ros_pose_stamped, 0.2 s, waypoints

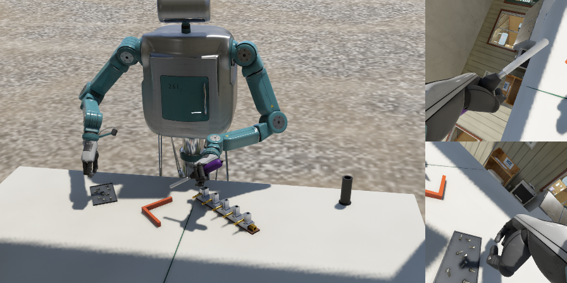R 377 -329 862, 0 1 -100, 100 -1 0, 2, tips 18 34 106, 18 59 108, 6 44 74. L 492 143 908, 72 25 -65, -69 37 -62, 0, tips 35 -63 103, 20 -36 69, 5 -37 68. Base. Camera 2022 437 1841, -89 -15 -43, -16 99 -2
right_pose: {position: {x: 0.3768, y: -0.3295, z: 0.8624}, orientation: {x: -0.710, y: -0.704, z: -0.003, w: 0.004}}
right_gripper: {position: 0.0022}
right_thumb: {thumb_x: 0.0177, thumb_y: 0.0344, thumb_z: 0.1062}
right_index: {index_x: 0.0185, index_y: 0.0594, index_z: 0.1077}
right_middle: {middle_x: 0.0061, middle_y: 0.0437, middle_z: 0.0743}
left_pose: {position: {x: 0.4921, y: 0.1427, z: 0.9085}, orientation: {x: -0.546, y: 0.726, z: -0.127, w: 0.398}}
left_gripper: {position: 0.0000}
left_thumb: {thumb_x: 0.0353, thumb_y: -0.0631, thumb_z: 0.1033}
left_index: {index_x: 0.0198, index_y: -0.0364, index_z: 0.0692}
left_middle: {middle_x: 0.0055, middle_y: -0.0367, middle_z: 0.0676}
base: {forward: 0.0000, left: 0.0000, turn_left: 0.000}

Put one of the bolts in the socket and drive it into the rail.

right_pose: {position: {x: 0.3587, y: -0.3274, z: 0.8503}, orientation: {x: -0.732, y: -0.681, z: -0.001, w: 0.003}}
right_gripper: {position: 0.0021}
right_thumb: {thumb_x: 0.0178, thumb_y: 0.0343, thumb_z: 0.1062}
right_index: {index_x: 0.0188, index_y: 0.0594, index_z: 0.1076}
right_middle: {middle_x: 0.0061, middle_y: 0.0437, middle_z: 0.0744}
left_pose: {position: {x: 0.4917, y: 0.1425, z: 0.9091}, orientation: {x: -0.547, y: 0.727, z: -0.126, w: 0.396}}
left_thumb: {thumb_x: 0.0344, thumb_y: -0.0656, thumb_z: 0.1020}
left_index: {index_x: 0.0218, index_y: -0.0443, index_z: 0.0572}
left_middle: {middle_x: 0.0061, middle_y: -0.0465, middle_z: 0.0575}
